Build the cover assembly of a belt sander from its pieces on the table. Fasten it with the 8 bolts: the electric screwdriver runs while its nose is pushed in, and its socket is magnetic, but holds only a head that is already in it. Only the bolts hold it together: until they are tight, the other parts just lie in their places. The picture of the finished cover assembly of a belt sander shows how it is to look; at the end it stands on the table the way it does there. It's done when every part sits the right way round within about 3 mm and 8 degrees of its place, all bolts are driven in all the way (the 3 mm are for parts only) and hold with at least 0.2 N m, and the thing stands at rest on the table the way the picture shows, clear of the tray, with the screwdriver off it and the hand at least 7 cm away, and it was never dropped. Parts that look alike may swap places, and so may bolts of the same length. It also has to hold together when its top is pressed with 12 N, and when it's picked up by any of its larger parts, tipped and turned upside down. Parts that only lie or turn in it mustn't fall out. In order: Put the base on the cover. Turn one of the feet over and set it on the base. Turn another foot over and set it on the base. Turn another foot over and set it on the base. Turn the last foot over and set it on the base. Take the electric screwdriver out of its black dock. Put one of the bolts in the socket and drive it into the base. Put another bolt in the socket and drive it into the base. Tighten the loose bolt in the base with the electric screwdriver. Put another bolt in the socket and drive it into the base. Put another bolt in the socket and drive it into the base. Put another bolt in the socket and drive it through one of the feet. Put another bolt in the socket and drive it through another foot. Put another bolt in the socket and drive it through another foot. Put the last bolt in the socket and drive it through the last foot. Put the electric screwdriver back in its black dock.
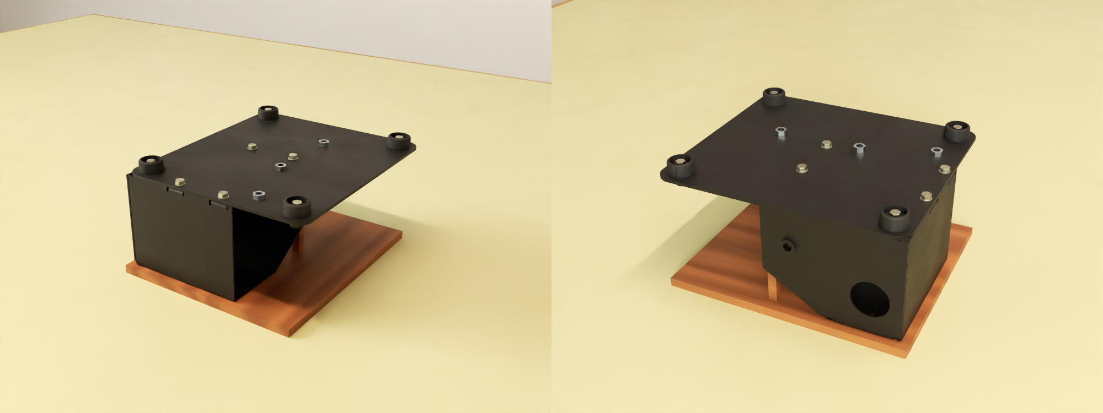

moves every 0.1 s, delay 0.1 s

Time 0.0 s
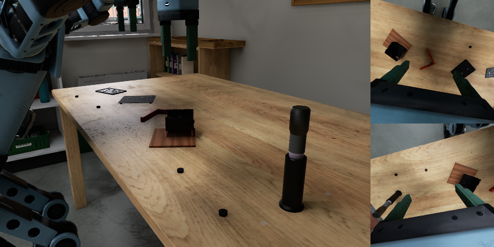C518 R496521433500600500451500587110e454483371 L450508532500600499451501587110e408487587

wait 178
R500499500 L500499500
R500493500e497489500 L500493500
R500485500e494476500 L499485499
R499477500500500499500e492467501 L499478499500500499500e497477498
R499473500e492463501 L499473500e496473498
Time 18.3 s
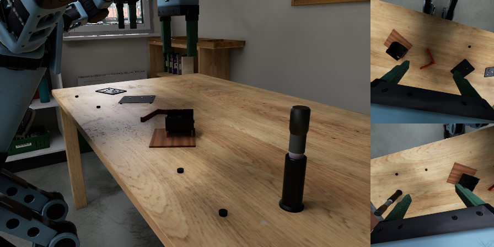C518 R496516433501600500451500587110e452474371 L450503532500600499451501587110e407481586

R500470500e492460501 L500470500e496470497
R500469500e493458501 L500469500e496468496
R500470500e494458500 L500470500e496469497
R500474500e496461500 L500474500e496473497
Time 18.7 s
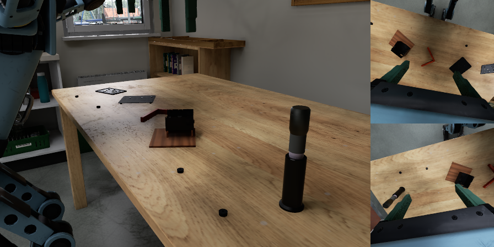C518 R496502433501600500451501587110e448457373 L450489532501600499451501587110e405468584

R500481500e499468499 L500482500
R501490500e501477498 L501490501
R501498500500500501500 L502498502500500501500e502499500
R501502500e502496500
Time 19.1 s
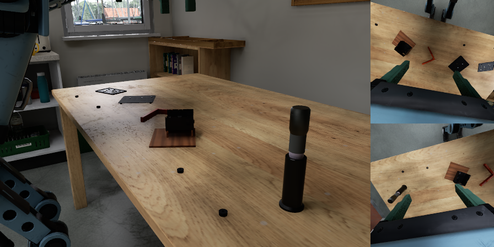C518 R496495433501600500451500587110e447446373 L450482532501600500451501587110e404461584

L501503500
hold
hold
hold
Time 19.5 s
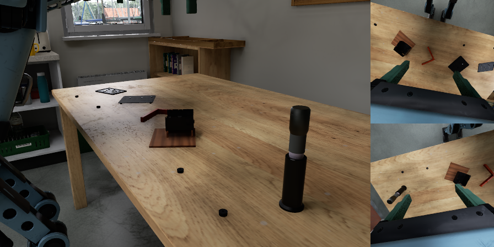C518 R496496433500600500451500587110e448447373 L450483532500600499451501587110e405463583

hold
hold
hold
hold
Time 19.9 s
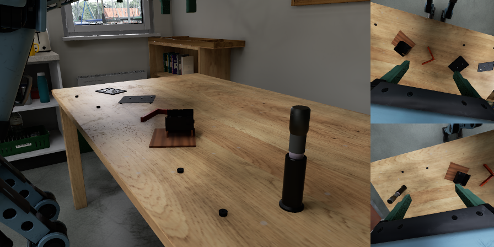C518 R496496433500600500451500587110e448447373 L450483532500600499451501587110e405463584

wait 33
L501500500500500499500
L504501499499500498500
L507502499499501496500e498499502
L510502499499502495500
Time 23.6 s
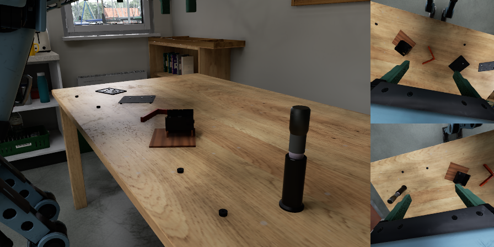C518 R496496433500600500451500587110e448447373 L451483532502600498451502587110e404463584

L513502498498502493500
L516502497497502491500
L519503498497503490500
L523503498498503488500
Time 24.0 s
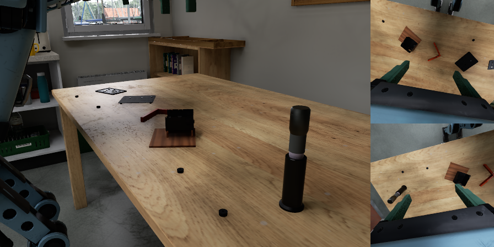C518 R496496433500600500451500587110e448447373 L457484531514599495455511588110e404465585

L526502498498504486500
L528500498498505484500e497504506
L530497499499506482500
L531494499500507480500
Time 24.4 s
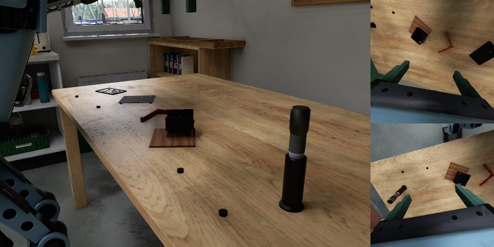C518 R496496433500600500451500587110e448447373 L469485530535593491464522591110e404467587

L532492499500508479500
L533489500501509477500
L533486500503510475500
L532481499505510474500
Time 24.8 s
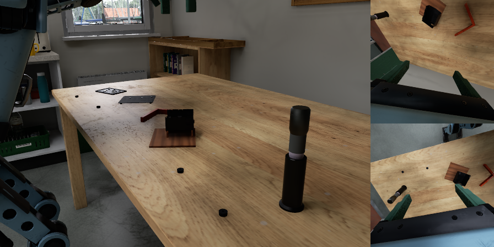C518 R496496433500600500451500587110e448447373 L483481530561578486485529594110e403472589

L530477499506511473500
R500500500 L526474498508512471500
L522471497510512470500
L517468495512513469500
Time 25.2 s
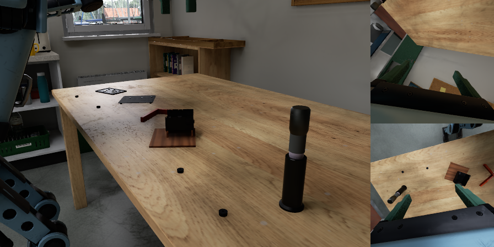C518 R496496433500600500451500587110e448447373 L496470529585548480512519597110e402476592

L510467493515513468500
L504466491517513467500
L498465491519512466500
L493466492521511465500
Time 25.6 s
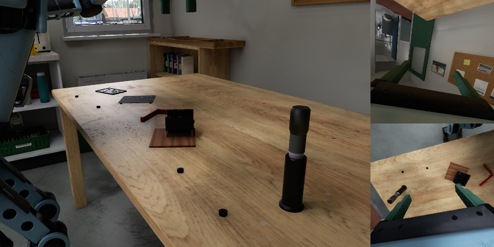C518 R496496433500600500451500587110e448447373 L500455526594510468533485593110e400482595

L488469493524510464500
L484472497527507463500
L482476501530505462500
L481483503532502463500
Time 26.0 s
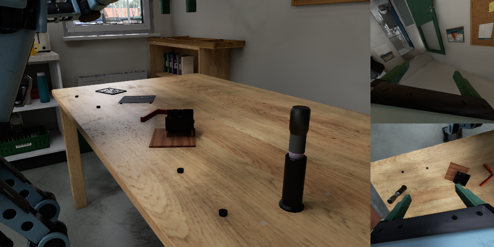C518 R496496433500600500451500587110e448447373 L494442523584474453521435573110e396486600

L480492503534500463500
L480502503536500464500
L480512503538499465500
L481522502539499467500
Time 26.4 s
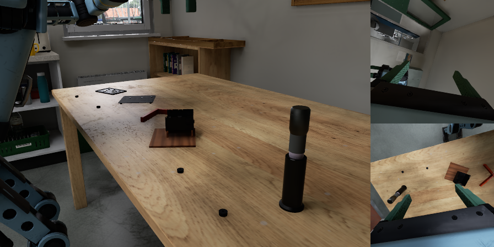C518 R496496433500600500451500587110e448447373 L485440525566463434475407528110e391490604

L483532503540500469500e488508507
L485541506541501471500
L488549510541502474500e488508507
L490556515541503477500
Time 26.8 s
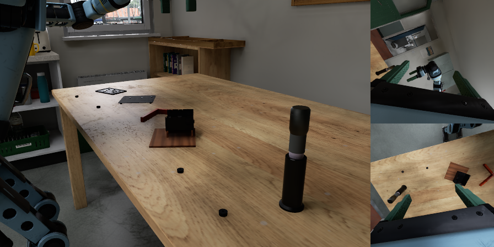C518 R496496433500600500451500587110e448446373 L478456527552482416434429475110e385494607

L490558519541504479500e489507507
L491561526541505482500e489508506
L492563532540506486500
L491561538539507489500e489503505
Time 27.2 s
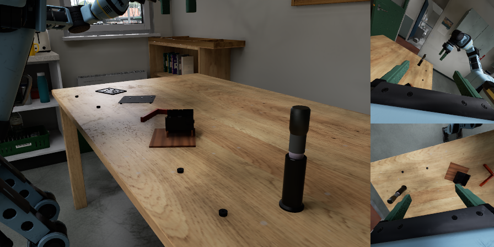C518 R496496433500600500451500587110e447446373 L474482537546521414416477450110e380496611

L490561543537508492500e490507505
L488558547535509496500e490505505
L486553550533509499500e490504504
L484546551531509500500e490502504
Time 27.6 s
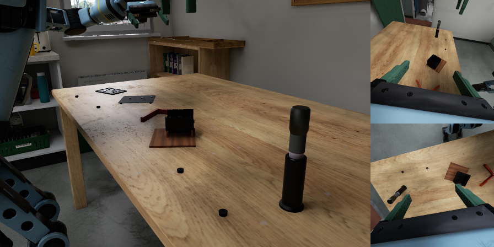C518 R496496433500600500451500587110e447446373 L469508557540560431410513459110e375499613

L481542551529508503500e490503504
L479538551527508505500e492503503
L479531550525508506500e492502503
L478526547522507508500e493502503
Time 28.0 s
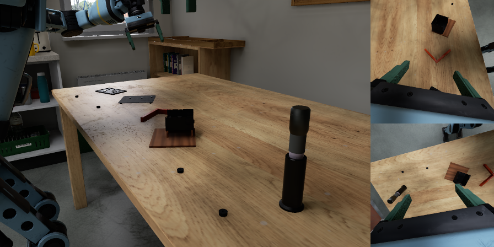C518 R496496433500600500451500587110e448446373 L460526580530585457405523479110e371501614

L477521543519506509500e494502502
L478516540517505508500
L479513535515505508500e494501502
L480511531513504508500
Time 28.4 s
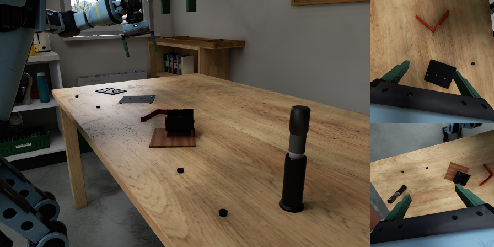C518 R496496433500600500451500587110e448446373 L450535599516597481401515494110e368501616

L482508526510503508500e496503501
L484505522509503507500
L486505518507502506500
L490502514505501504500e498501500
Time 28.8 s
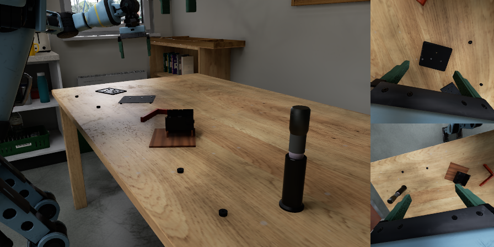C518 R496496433500600500451500587110e448447373 L443538610504600495400504500110e366501616

L493501510504501503500
L496501505502501502500
hold
hold
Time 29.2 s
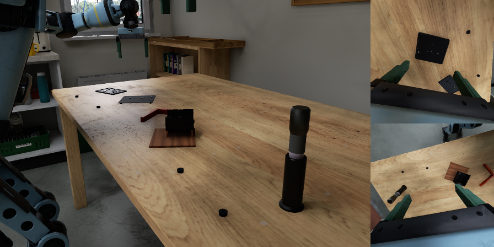C518 R496496433500600500451500587110e448446373 L440539613500600500400500502110e365502616

hold
hold
hold
L500500500
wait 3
L500500500500500500467
L500504500
L500509500
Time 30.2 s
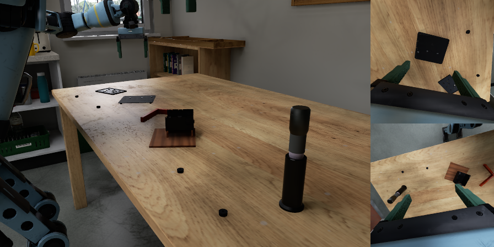C518 R496496433500600500451500587110e448446373 L440539613500600500400500502092e365502616

L500518500
L500527500
L500536500
L501541500
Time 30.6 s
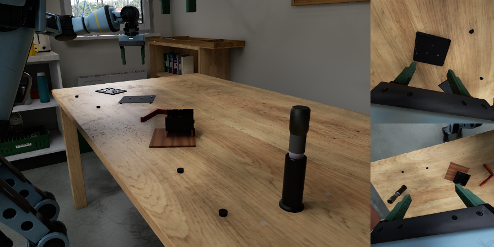C518 R496496433500600500451500587110e448446373 L440551613500600500400500501077e364507616

L501543500
L500543499
L500540500
L500535500
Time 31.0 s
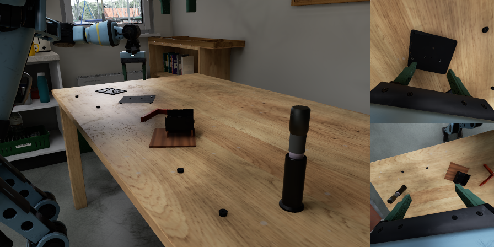C518 R496496433500600500451500587110e448446373 L440569613500600500400500502077e363514614

L499528501
L499521500
L500514500
L500509500
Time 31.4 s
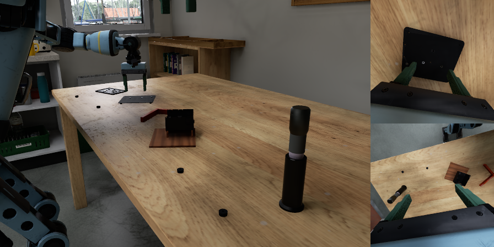C518 R496496433500600500451500587110e448446373 L440579613500600500400500502077e363518612

L500504500
hold
hold
L500500500
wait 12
L500502500
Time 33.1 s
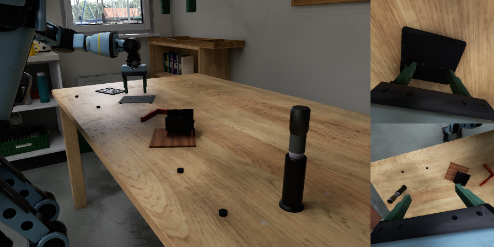C518 R496496433500600500451500587110e448446373 L440580613500600500400500502077e363518612

L499505501
L499509502501500500500
L499512502
L499512501
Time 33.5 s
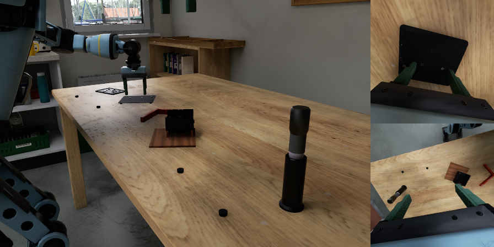C518 R496496433500600500451500587110e448446373 L439584614500600501400500501077e363519612

L500509500
L501506500
L500504500
hold
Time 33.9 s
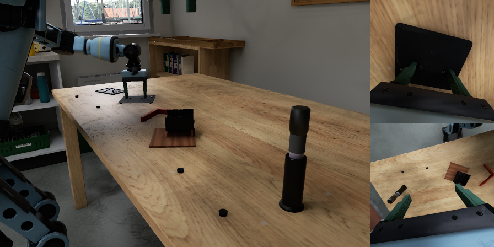C518 R496496433500600500451500587110e448446373 L440587614500600501400500501077e364520611

hold
L500501501500500500460
L500501501500500500460
L500501500500500500460
L500501500500500500490
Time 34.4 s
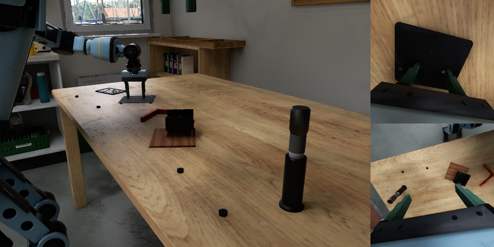C518 R496496433500600500451500587110e448446373 L439587614500600501400500501063e363520611

L500501500500500500490
L500501500500500500490
hold
hold
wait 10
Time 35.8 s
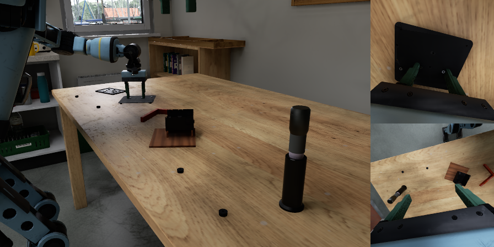C518 R496496433500600500451500587110e448446373 L439587614500600501400500501063e363520611

hold
hold
hold
hold
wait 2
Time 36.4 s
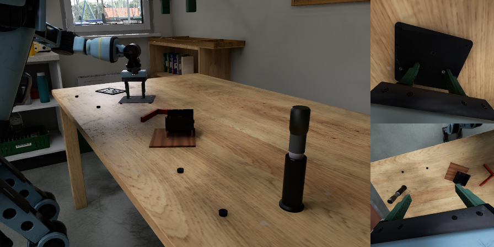C518 R496496433500600500451500587110e448446373 L439587614500600501400500501063e364520611

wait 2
L500499500
L500495500
L500487500
L501476500
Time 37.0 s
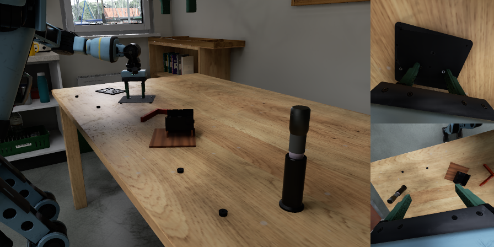C518 R496496433500600500451500587110e448446373 L439585614500600501400500502063e363520612

L501470500
L500470500
L500476500
L500483500
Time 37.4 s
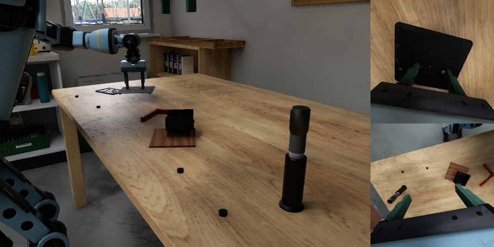C518 R496496433500600500451500587110e448446373 L439573614500600501400500501063e363515614

L500490499
hold
hold
L500499500
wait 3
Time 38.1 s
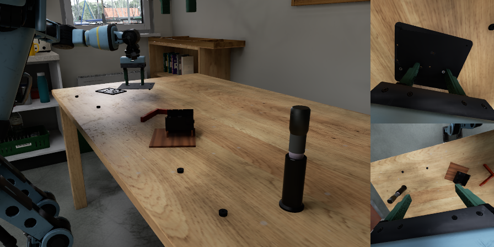C518 R496496433500600500451500587110e448446373 L439571614500600501400500501063e362514614

B500499500
B500496500
B500491500
B500486500
B500481500
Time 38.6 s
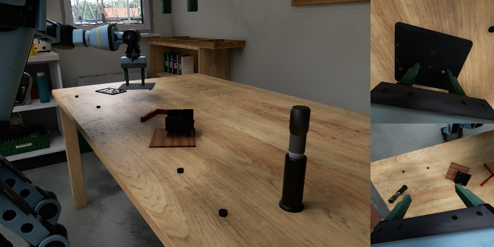C518 R498496430500600500451500587110e449446370 L441571611500600501400500501063e364514611

B500477500
B500473500
B500470500
B500467500
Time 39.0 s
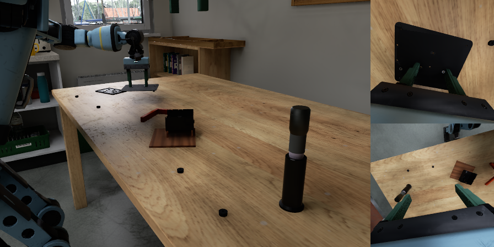C518 R503496420500600500451500587110e455446360 L447571601500600501400500501063e370514601

B500465500
B500464500
B500464500
B500464500
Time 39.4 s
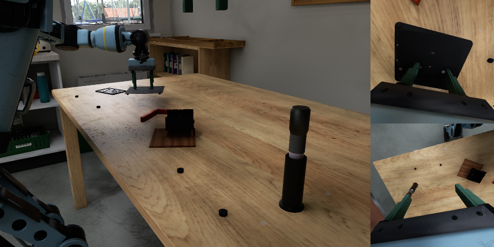C518 R511496406500600500451500587110e463446346 L454571587500600501400500501063e378514587

B500465500
B500467500
B500470500
B500473500
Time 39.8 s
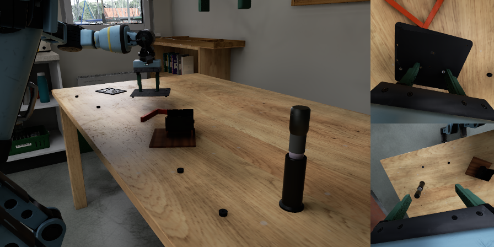C518 R518496393500600500451500587110e470446334 L462571574500600501400500501063e385514574

B500477500
B500481500
B500485500
B500490500
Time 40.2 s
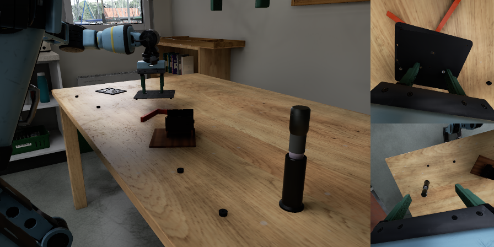C518 R523496386500600500451500587110e474446326 L466571567500600501400500501063e389514567

B500495500
hold
hold
hold
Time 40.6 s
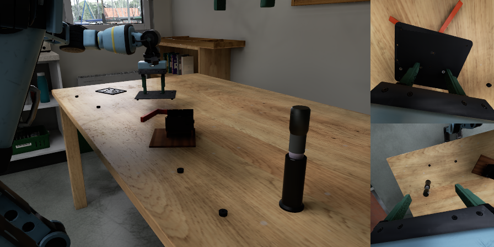C518 R523496385500600500451500587110e475446325 L466571566500600501400500501063e390514566

hold
hold
hold
hold
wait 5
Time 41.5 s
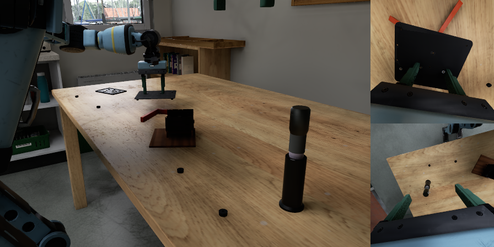C518 R523496385500600500451500587110e475446325 L467571566500600501400500501063e390514565

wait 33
R501501501501500499500
R503502502502500498500
R504503502502500498500
R505504503503500497500
R507505504504500496500e498503496
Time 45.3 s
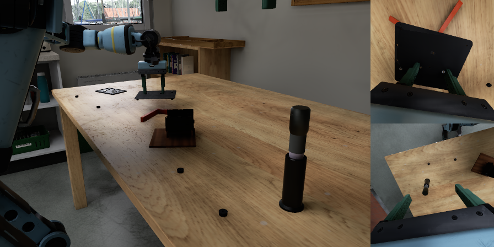C518 R525497386503600503451499587110e475448324 L466571566500600501400500501063e390514565

R508505505505499495500
R509505507506499494500e498505495
R510506508507499493500
R511505510508499492500e497507493
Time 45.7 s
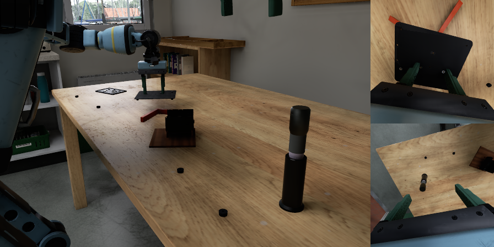C518 R528499388511599511450496586110e474450322 L466571566500600501400500502063e390514566

R512505511509499492500
R512504512510499491500e498510492
R513504514511498490500e497510492
R512503516512497489500e498511492
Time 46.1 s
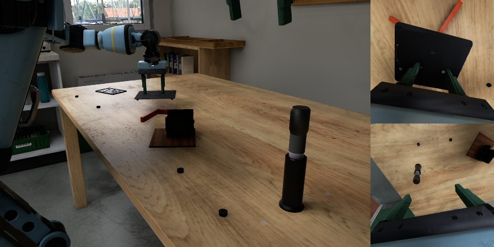C518 R534501394523594525447491585110e473454319 L467571566500600501400500501063e390514566

R512501518513497489500
R511498520514496488500e498514492
R510497521514495487500
R509492523515494486500e498516493
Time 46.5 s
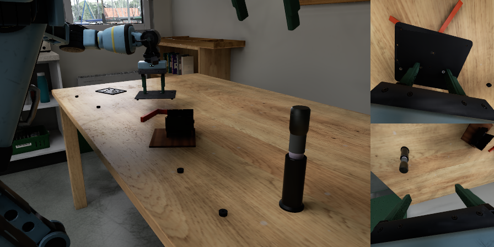C518 R539502402537582544440485579110e473460315 L466571566500600501400500502063e390514565

R508489524515493485500e499515493
R506485524515492483500e499518493
R504480524516491480500e499520493
R502477523515490478500e500522493
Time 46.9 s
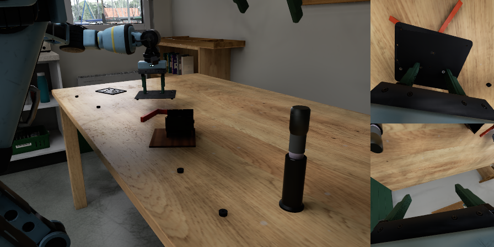C518 R542496412548559565428484568110e472468313 L467571566500600501400500501063e390515566

R499468523515488473500e501522494
R496465521513487468500e501523496
R492459519511486461500
R487457516508487456500
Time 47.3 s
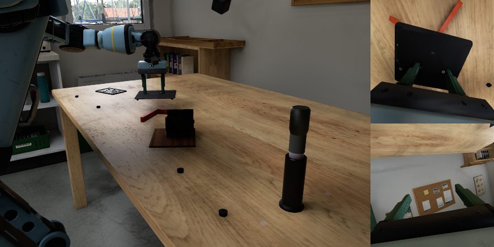C518 R541482422552521583414508551110e473478311 L466571566500600501400500502063e390515566

R482454512506489452500
R478460509504491450500
R473464508503492449500
R469469507502494448500
